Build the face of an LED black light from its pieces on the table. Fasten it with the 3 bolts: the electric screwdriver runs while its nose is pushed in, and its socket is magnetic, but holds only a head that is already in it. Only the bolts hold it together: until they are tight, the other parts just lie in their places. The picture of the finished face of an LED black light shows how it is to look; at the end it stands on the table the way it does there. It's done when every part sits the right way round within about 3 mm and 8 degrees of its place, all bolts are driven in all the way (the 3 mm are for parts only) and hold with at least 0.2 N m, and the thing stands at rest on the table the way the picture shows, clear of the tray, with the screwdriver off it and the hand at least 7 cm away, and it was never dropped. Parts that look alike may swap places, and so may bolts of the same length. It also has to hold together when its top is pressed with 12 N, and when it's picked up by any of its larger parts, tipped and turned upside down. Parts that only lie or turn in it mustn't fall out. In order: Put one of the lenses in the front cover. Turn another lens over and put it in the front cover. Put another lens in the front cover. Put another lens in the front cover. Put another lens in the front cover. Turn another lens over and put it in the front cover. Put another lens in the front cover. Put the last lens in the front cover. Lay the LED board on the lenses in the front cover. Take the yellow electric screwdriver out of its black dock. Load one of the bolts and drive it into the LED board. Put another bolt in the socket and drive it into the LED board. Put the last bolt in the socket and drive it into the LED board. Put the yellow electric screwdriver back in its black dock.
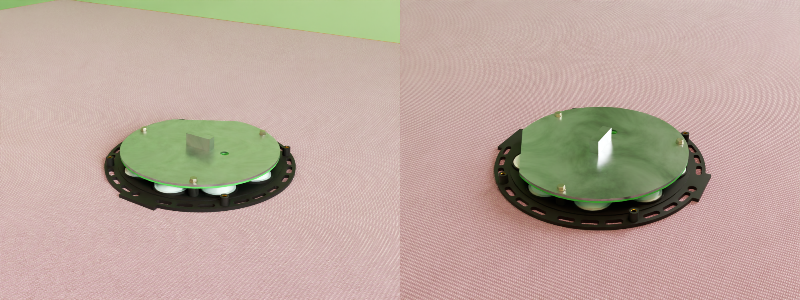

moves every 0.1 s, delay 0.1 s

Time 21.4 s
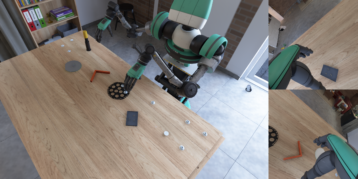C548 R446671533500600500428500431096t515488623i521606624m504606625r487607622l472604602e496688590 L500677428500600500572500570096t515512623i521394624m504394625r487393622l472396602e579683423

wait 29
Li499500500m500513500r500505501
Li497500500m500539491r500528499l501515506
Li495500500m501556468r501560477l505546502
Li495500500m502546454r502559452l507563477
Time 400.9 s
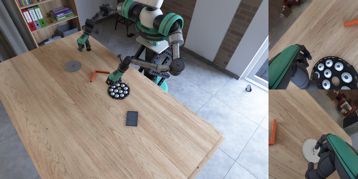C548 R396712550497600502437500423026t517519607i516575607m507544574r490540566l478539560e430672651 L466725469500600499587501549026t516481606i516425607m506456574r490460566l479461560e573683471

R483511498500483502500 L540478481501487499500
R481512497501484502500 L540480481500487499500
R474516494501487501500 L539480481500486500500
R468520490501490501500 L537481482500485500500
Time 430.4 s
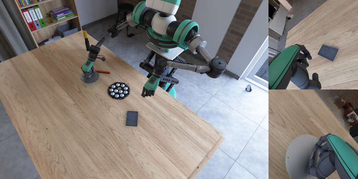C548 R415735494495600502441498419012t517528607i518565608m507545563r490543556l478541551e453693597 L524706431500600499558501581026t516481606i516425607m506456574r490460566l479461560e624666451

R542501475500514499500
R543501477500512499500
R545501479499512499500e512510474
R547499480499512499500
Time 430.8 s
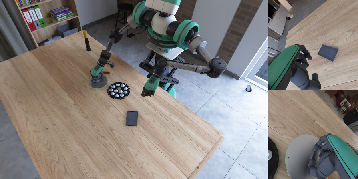C548 R433735484497600502425499433012t517528607i518565608m507545563r490543556l478541551e458699586 L524706431500600499558501581026t516481606i516425607m506456574r490460566l479461560e624666451

R548500483500513499500
R549501486500514499500
R548501488499514499500
R547501489499513499500
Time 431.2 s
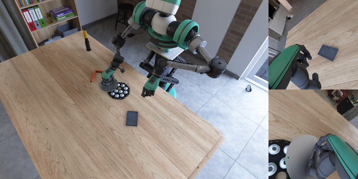C548 R457736477499600500412499452012t517528606i518565608m507545563r490543556l478541551e468706572 L524706431500600499558501581026t516481606i516425607m506456574r490460566l479461560e624666451

R540502491500512499500e519505477
R530504493500510499500
R518508495500506500500
R510513498t501509496
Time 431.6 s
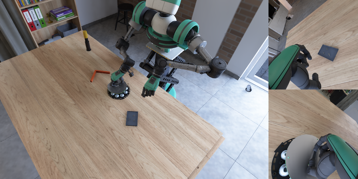C548 R470737474500600500406500465012t517528607i518565608m507545563r490543556l478541551e474707565 L524706431500600499558501581026t516481606i516425607m506456574r490460566l479461560e624666451

R504513499
R502511500
R500506501
R500502501
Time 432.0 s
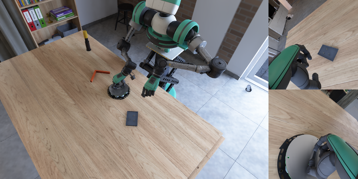C548 R472743474500600500406500466012t517528606i518565608m507545563r490543556l478541551e477709565 L524706431500600499558501581026t516481606i516425607m506456574r490460566l479461560e624666451

hold
R500499500
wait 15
R499500501
R499501501500501499500
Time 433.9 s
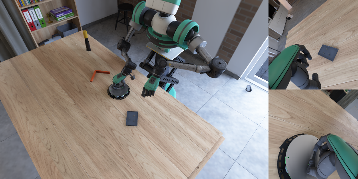C548 R472743474500600500406500466012t517528606i518565608m507545563r490543556l478541551e477709565 L524706431500600499558501581026t516481606i516425607m506456574r490460566l479461560e624666451

R499502501
R500502501
R500502501
R500503500
